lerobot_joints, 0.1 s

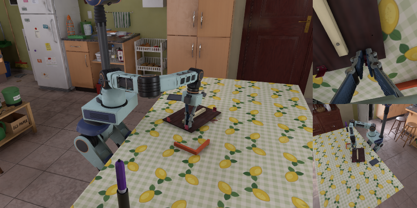R joints 40 79 85 114 99 -91 -173, 438 79 33, -7 -15 -99, 91 -42 0, 10. Torso joints 276. Base. Camera 677 -1083 726, -31 85 -43, 94 33 -3
{"j1.pos": 39.7, "j2.pos": 79.4, "j3.pos": 85.5, "j4.pos": 113.6, "j5.pos": 99.3, "j6.pos": -91.1, "j7.pos": -172.6, "grip.pos": 7, "t1.pos": 275.9, "forward.pos": 0.0, "left.pos": 0.0, "turn_left.pos": 0.0}

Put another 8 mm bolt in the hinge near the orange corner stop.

{"j1.pos": 39.6, "j2.pos": 80.4, "j3.pos": 86.1, "j4.pos": 113.5, "j5.pos": 98.7, "j6.pos": -92.1, "j7.pos": -172.3, "grip.pos": 7, "t1.pos": 283.5, "forward.pos": 0.1, "left.pos": 0.1, "turn_left.pos": 0.0}
